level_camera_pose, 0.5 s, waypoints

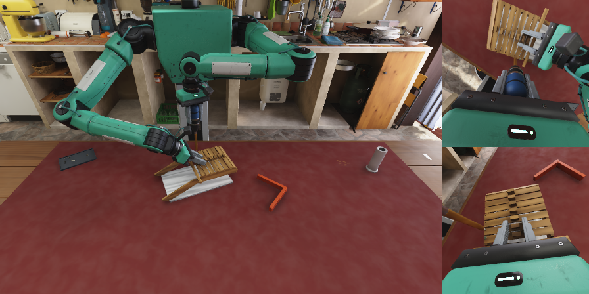R -75 602 723, 69 66 30, 40 0 -92, 30. L -98 455 793, 0 100 0, -85 0 -52, 36. Base. Camera 700, 0 60 80, 100 -1 0
R481650431569566530540500408030 L475614448500600500415500448036 B500500500

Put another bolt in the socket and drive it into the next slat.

R481652431568567529540500408030 L476614448500600500415500448000
